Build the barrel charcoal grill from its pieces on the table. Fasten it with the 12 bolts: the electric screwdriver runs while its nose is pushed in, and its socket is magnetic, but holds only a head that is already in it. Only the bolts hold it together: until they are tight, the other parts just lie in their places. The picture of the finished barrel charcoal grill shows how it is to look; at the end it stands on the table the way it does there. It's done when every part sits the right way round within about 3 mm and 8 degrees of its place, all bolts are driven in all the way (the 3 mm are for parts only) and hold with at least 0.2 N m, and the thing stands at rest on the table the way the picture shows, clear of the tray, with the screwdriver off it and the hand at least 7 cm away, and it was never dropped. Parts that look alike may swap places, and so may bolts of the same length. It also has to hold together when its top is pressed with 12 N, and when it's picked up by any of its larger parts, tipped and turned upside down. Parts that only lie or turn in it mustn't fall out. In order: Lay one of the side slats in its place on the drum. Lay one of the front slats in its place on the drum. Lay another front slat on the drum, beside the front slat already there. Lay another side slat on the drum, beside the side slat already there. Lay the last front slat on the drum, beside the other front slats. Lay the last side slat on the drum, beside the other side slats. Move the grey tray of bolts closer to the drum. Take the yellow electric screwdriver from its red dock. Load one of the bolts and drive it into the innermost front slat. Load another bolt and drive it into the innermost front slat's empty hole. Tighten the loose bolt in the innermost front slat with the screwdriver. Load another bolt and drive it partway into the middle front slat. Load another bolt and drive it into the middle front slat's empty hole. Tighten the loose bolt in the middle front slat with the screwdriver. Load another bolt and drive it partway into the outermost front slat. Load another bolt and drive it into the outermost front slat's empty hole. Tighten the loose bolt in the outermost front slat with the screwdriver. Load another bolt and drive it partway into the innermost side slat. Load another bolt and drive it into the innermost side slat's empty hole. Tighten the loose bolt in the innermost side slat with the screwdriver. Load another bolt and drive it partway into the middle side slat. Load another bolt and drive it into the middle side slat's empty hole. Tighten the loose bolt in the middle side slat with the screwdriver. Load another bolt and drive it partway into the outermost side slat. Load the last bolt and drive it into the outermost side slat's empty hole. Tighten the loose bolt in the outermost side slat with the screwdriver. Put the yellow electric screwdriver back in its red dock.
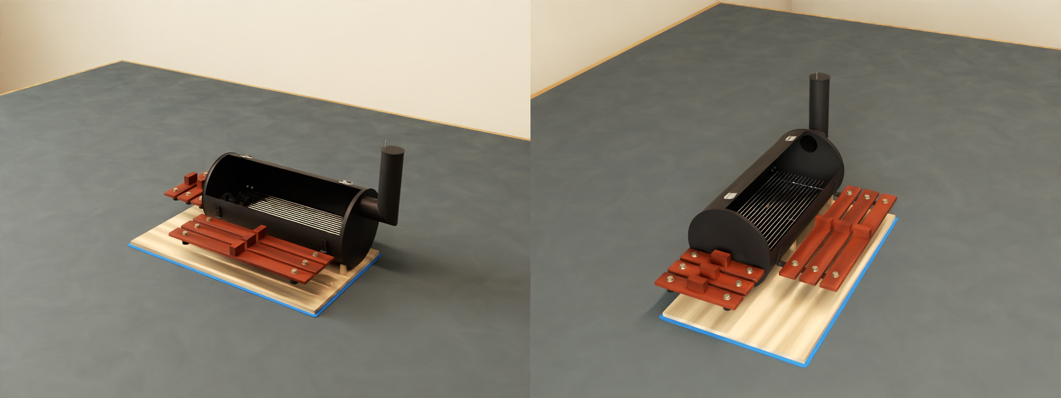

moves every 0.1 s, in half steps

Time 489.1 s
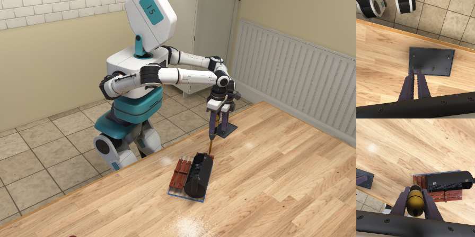C534 R555726562500600499452499412036e483651543 L580767623505600497545500590009e567704701

L519510510490530485500
L515516508493522491500
L509522505498512496500
L502516502500506498500
